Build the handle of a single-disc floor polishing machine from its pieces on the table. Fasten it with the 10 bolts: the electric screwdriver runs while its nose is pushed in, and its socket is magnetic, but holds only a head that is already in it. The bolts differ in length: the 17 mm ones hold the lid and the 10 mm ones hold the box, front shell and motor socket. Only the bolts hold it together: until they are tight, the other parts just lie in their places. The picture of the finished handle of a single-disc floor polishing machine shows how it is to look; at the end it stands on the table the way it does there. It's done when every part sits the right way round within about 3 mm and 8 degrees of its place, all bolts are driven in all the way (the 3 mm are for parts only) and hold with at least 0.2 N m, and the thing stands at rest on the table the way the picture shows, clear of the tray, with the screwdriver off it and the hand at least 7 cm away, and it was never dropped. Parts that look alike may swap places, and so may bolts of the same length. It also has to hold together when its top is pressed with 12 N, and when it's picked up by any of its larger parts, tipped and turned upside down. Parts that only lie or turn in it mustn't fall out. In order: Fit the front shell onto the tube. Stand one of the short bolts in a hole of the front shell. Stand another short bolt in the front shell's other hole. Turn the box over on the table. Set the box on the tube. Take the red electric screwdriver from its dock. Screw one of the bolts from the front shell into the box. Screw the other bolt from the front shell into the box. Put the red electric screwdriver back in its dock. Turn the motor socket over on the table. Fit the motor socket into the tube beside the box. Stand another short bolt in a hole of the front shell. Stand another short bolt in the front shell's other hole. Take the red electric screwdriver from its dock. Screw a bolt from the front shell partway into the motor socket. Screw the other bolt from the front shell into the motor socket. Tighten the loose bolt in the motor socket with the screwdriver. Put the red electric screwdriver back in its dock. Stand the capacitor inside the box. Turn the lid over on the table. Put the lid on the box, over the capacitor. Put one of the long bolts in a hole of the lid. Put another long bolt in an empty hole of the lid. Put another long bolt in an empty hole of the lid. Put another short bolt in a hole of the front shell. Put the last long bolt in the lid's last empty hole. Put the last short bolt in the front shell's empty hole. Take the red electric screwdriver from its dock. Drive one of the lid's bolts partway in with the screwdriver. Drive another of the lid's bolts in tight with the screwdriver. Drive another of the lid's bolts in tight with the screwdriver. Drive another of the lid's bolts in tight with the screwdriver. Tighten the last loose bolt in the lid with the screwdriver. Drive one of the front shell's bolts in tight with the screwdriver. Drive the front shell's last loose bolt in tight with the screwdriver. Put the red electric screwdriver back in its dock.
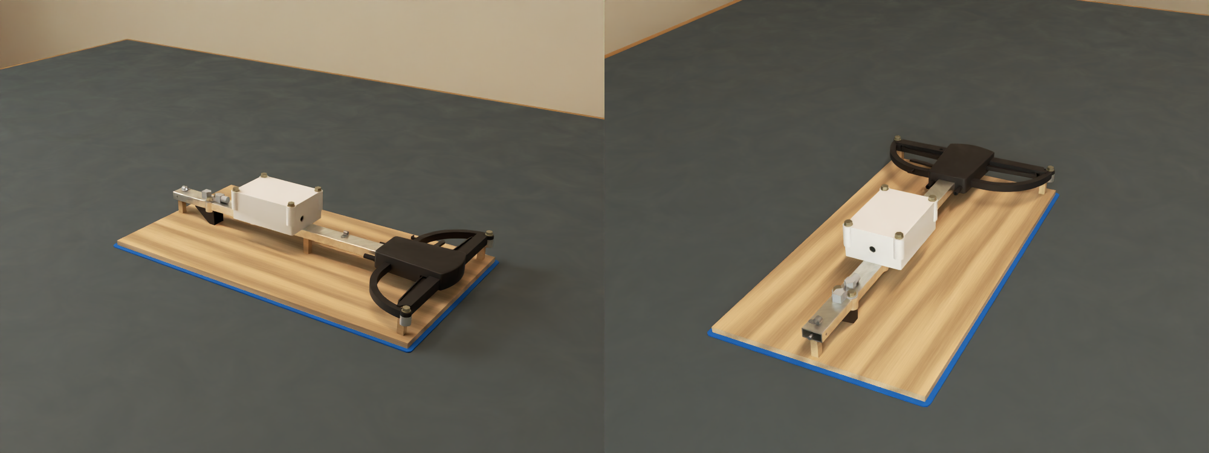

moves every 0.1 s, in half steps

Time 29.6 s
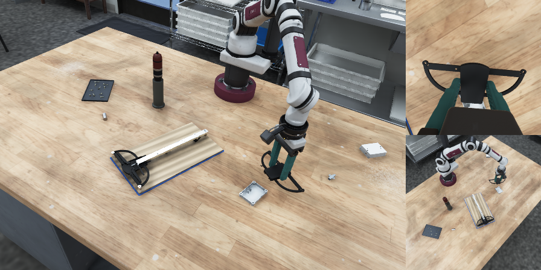C541 R562660392499600501533502405042

R388478511501590502500
R388482511503590501500
R387488509503592501500
R387490509503592501500
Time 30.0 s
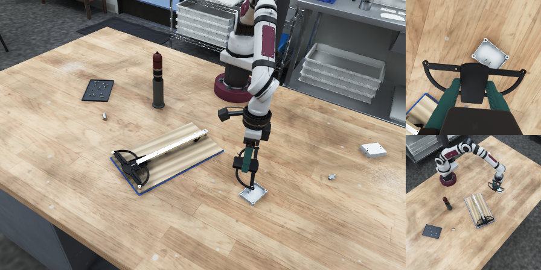C541 R538656395501600502469502405042

R386488511501592502500
R386488511501592504500
R389492508501590502500
R389498508501590502500
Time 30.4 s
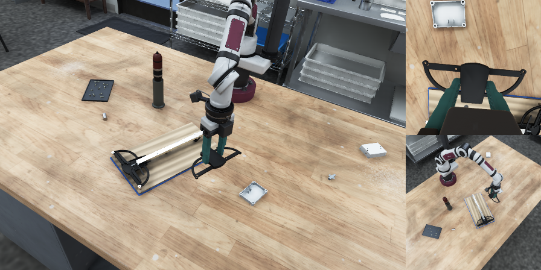C541 R514654398502600502417503444042

R387502509501592502500
R388504511501592502500
R386502511501592502500
R388504511501592502500
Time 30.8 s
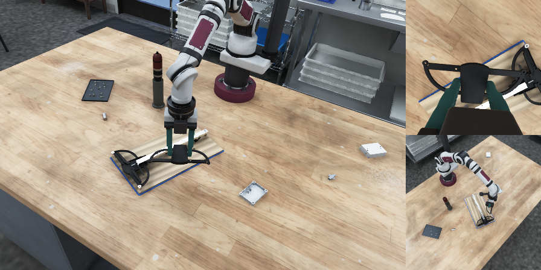C541 R492654401503600501400503507042

R388506511501590502500
R392508509499586503500
R399510507499580503500
R420514505499564503500
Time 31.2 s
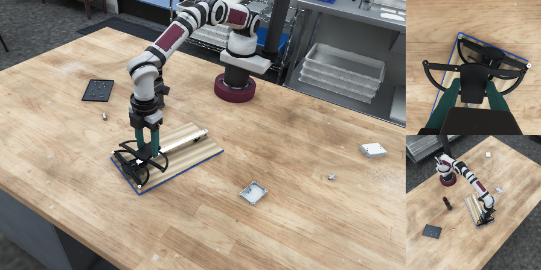C541 R471655404503600499423503564042

R442520504499546503500
R466524500501526502500
R485524499
R495518497
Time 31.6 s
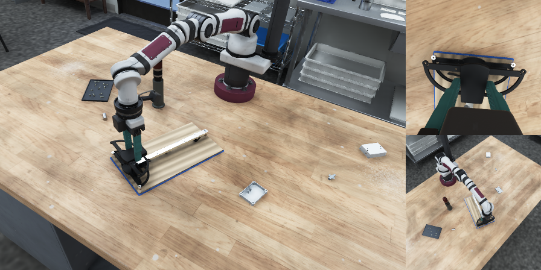C541 R463660404502600499439502579042

R499508498498500501500
hold
hold
hold
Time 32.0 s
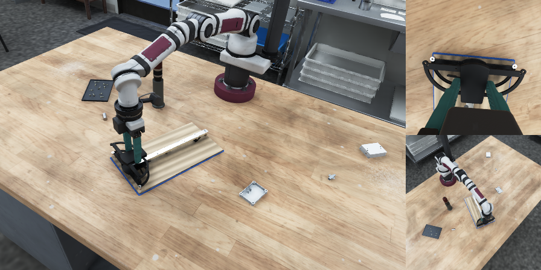C541 R463661404502600498439502579042

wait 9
R500504500
R500506500
R500510500
R502512499
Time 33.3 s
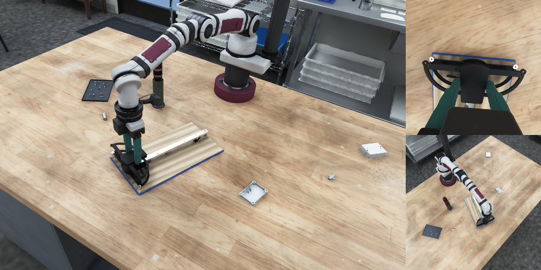C541 R463662404502600498439502579042

R502514499
R499516498
R499518498
R499520498
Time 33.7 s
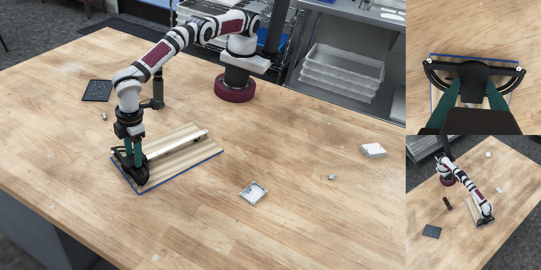C541 R464665404502600498439502579042

R499516498
R499510498
R500506500
R500504500
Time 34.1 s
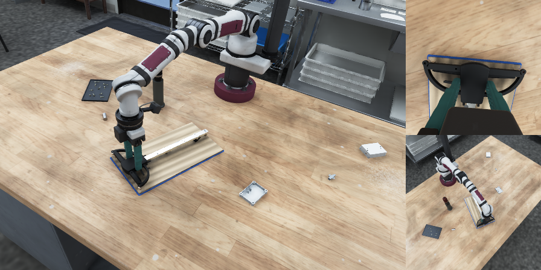C541 R463668404502600498439502579042

R500504500
hold
R500504500
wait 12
R501500502
hold
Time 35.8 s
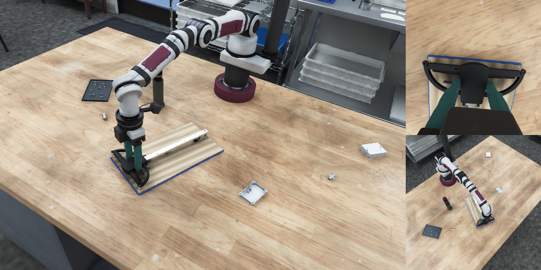C541 R464668404502600498439502579042

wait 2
R500502500
hold
R501504502
hold
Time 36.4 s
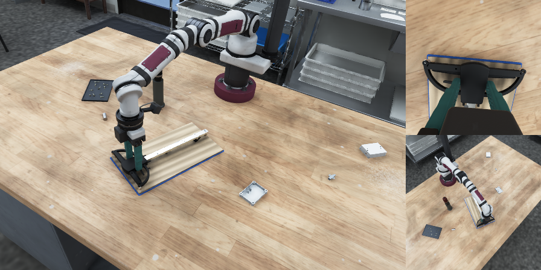C541 R464668404502600498439503579042

hold
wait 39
R501502502500500500514
R501502502500500500511
hold
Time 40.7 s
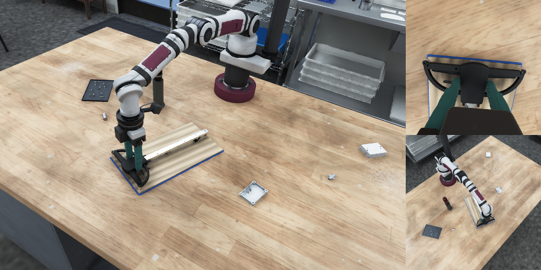C541 R464668404501600498439502579049

hold
R500498500
R499496498
R499492498
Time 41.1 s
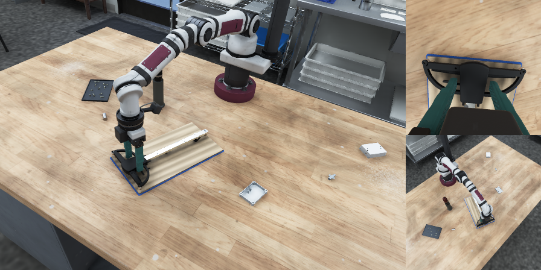C541 R464668404502600498439503579053

R500488500
R500484500
R500482500
R500478500500502500526
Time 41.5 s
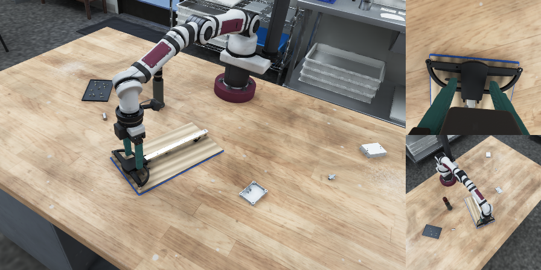C541 R463665404501600498439503579053

R500474500
R494472513502510499500
R482472535501526497500
R474474563501544497500
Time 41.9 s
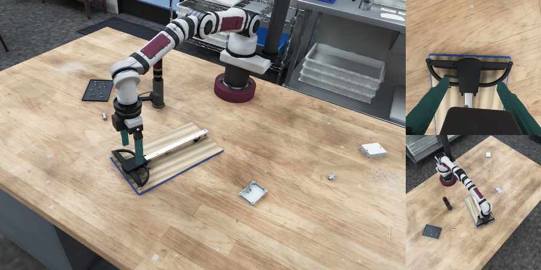C541 R462659407502600498447503584079

R466478584501560497500
R460482599503570495500
R456484606503574495500
R454484607503574495500
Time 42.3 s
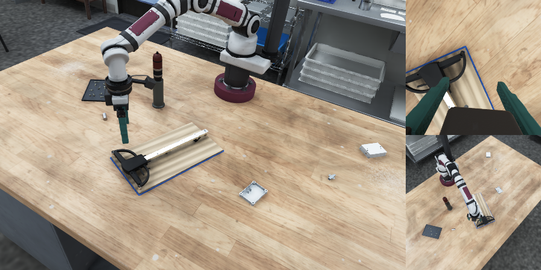C541 R455655426503600497491503600079

R454484607503574495500
R454486605501574496500
R454488605501574496500
R452486606501574496500
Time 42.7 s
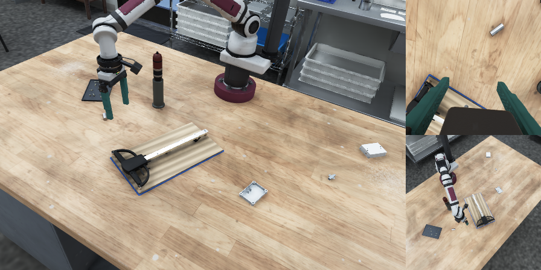C541 R446652447505600494543503590079

R453484603501574496500
R455484603499574496500
R454484605499574498500
R453482608499574498500
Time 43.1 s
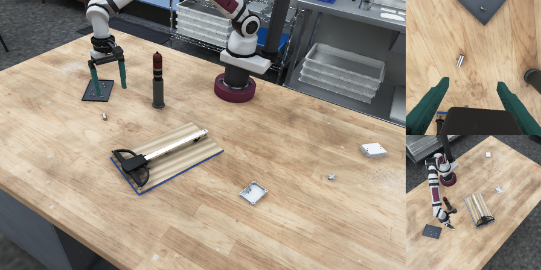C541 R436649467503599490583503555079

R455482609499574498500
R455484609497574499500
R454486607497574499500
R455488601498570501500
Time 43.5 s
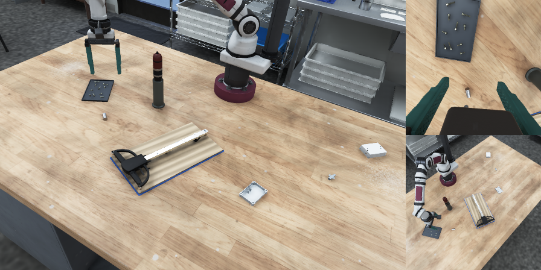C541 R426645489499599487600502504079

R458490593498566501500
R463492581498558501500
R469492567501548502500
R476492550501534502500
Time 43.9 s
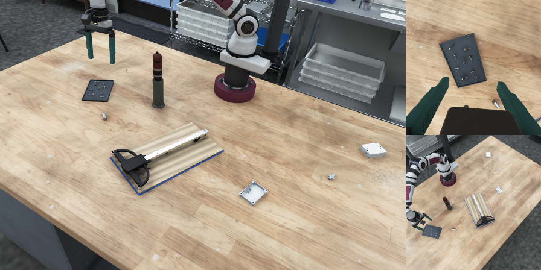C541 R418643505493599487593501463079

R483496533501522502500
R489498518501514502500
hold
hold
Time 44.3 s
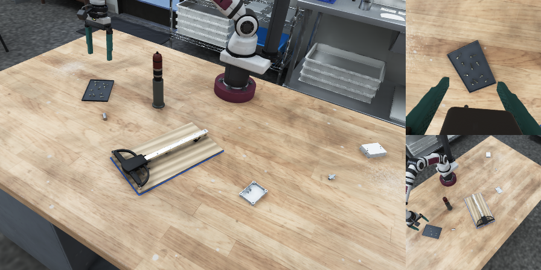C541 R416642510491599487588502452079

hold
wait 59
R500498500500500500460
R500490500500498500460
R499486498500490500460
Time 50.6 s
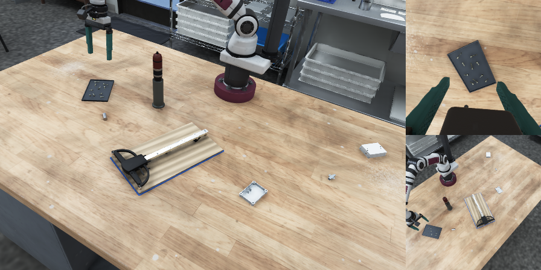C541 R416641510491599488588502453071

R498498492503470501460
R494516489505450503460
R489528487508432504468
R486536483510420505500
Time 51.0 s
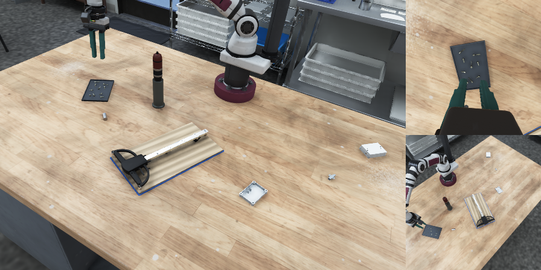C541 R415644508493599488599505484014

R484542482510414505500
R486544483508414506500
R486546483508412506500
R485546486508412506500
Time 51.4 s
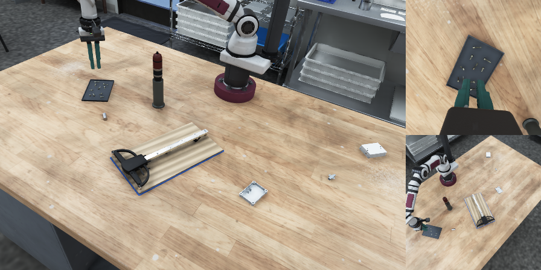C541 R413653506496600492589507546010

R485546486510412505500
R486546483510414505500
R488546483508422506500
R489544485506430504500
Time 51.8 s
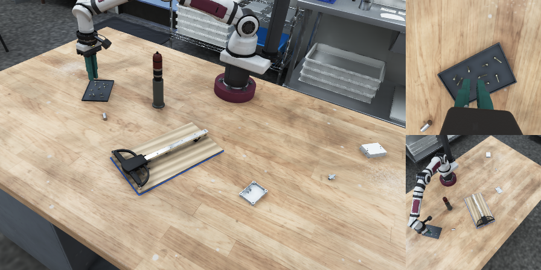C541 R410663504497600496545505589010

R493540490506442504500
R494536494505458503500
R497528497503478501500
R500520500501492502500
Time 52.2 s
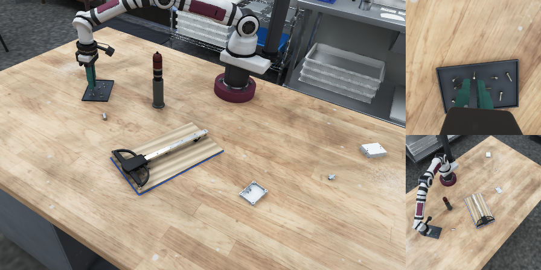C541 R408671503496600498515502599010

R500510500
hold
R500500500
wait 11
R500502500
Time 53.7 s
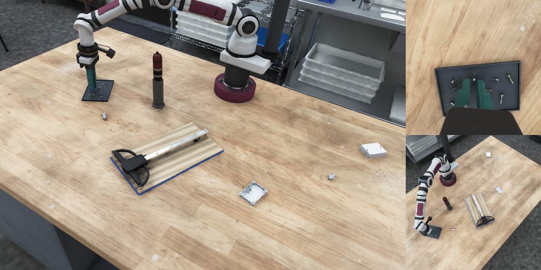C541 R409672503495600498515502599010

R500504500
R500508500
R498510501500502500500
R498510501
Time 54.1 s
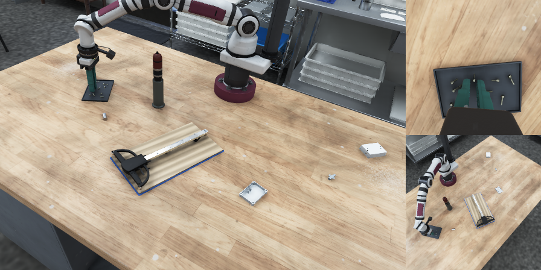C541 R408673503496600498515502599010

R500508500
R500506500
R500504500
R500502500
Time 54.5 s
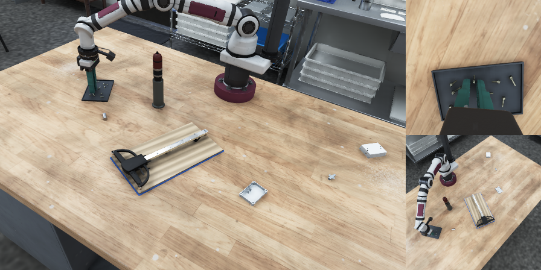C541 R408675503496600498515502599010

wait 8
R500502500500502500496
hold
R500502500500500500496
hold
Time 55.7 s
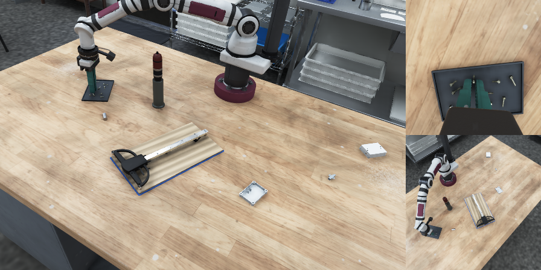C541 R408675503495600498516502599006

R500502500500500500497
hold
hold
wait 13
R500494500
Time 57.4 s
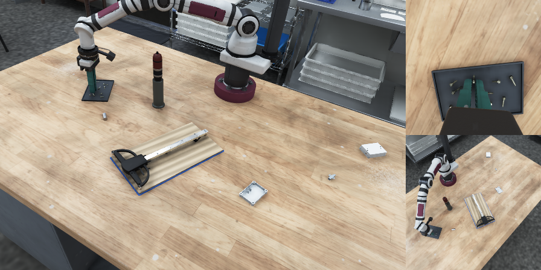C541 R408675503496600498516502599006

R500482500
R506468486505490503500
R517460467513474502500
R528460443523454501500
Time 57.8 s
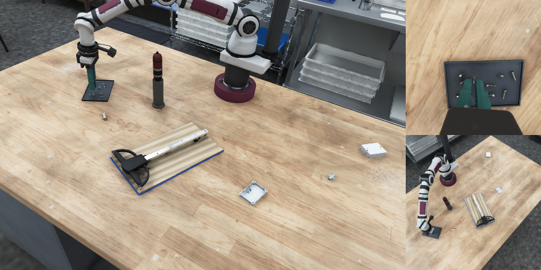C541 R410668498494600504503496600006

R538466423535436499500
R547472409542426499500
R551476404544422499500
R550478402544420499500
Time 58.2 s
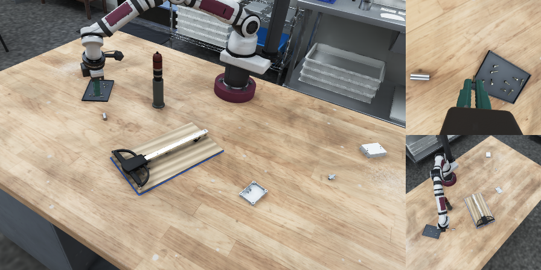C541 R419661480485595528452468582006

R551478404542420499500
R550480406542422501500
R550484408543422503500
R550486406545422504500
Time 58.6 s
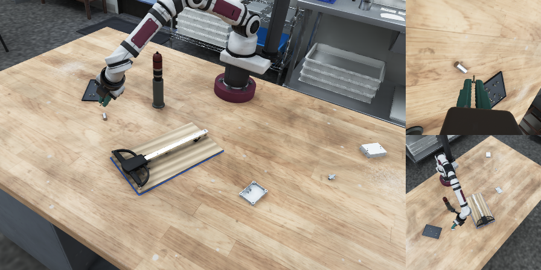C541 R429657460462583542420448529006

R547486405544424505500
R547488405544424507500
R549488404545422509500
R551492404545424511500
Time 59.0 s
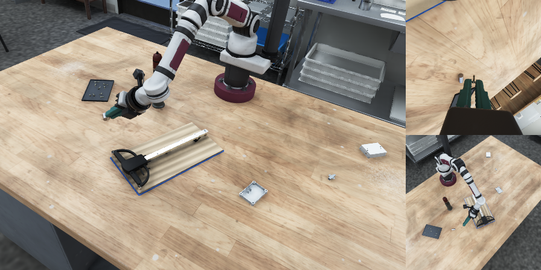C541 R438653439434566537425445465006

R550496402546424513500
R550498400545426515500
R552498399543430516500
R552500399539432517500
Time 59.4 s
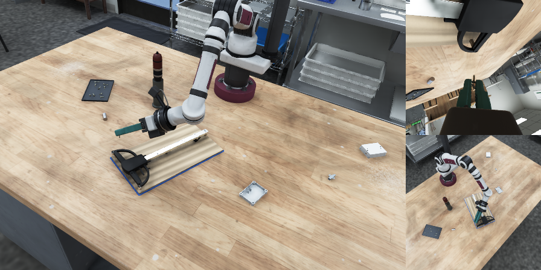C541 R450652416414548515462458418006

R552504399538434519500
R549504398536436522500
R549506398535438523500
R549506403531442524500
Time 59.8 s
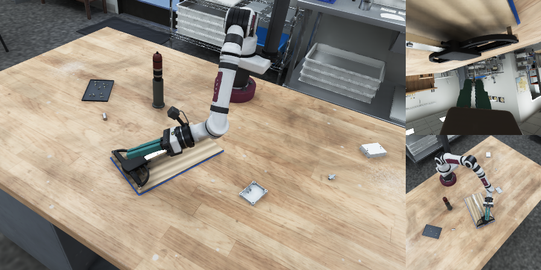C541 R461654394407533485509481402006

R545510412524448524500
R536518428519458519500
R523526448513472515500
R512528471507484508500
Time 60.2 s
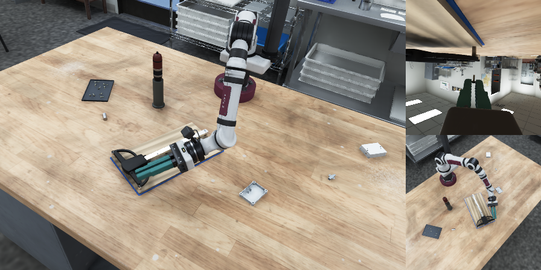C541 R469658380410524465536497407006

R504526492503492503500
R498518501
hold
hold
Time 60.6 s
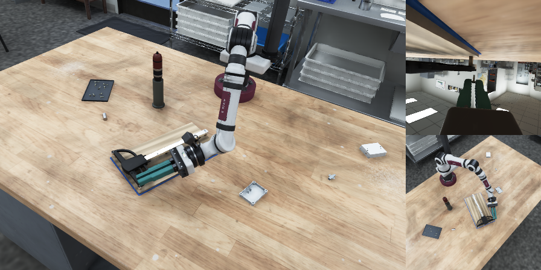C541 R469661380410524463538498407006

hold
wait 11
R500502500
R500504500
R500504500
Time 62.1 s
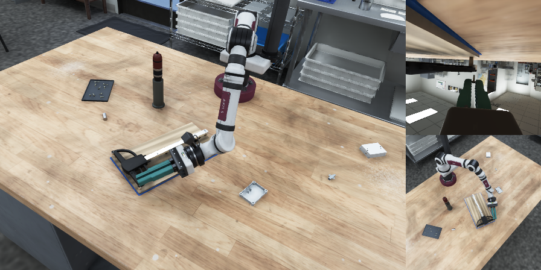C541 R469661380410524463538498407006

R500504500
R501504502
R501504502502500499500
R500506500
